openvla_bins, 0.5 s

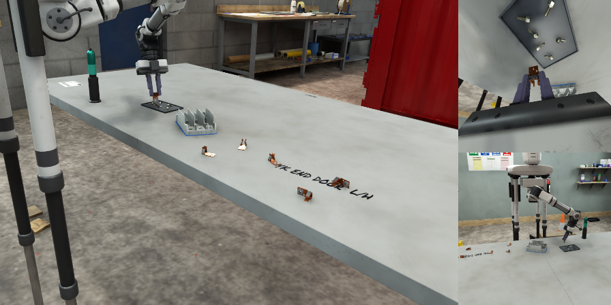R -281 -228 1516, 12 99 7, 89 -14 44, 19. Base. Camera 1210, 4 -92 -38

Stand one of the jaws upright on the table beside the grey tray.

137 148 91 80 100 82 30 128 128 128
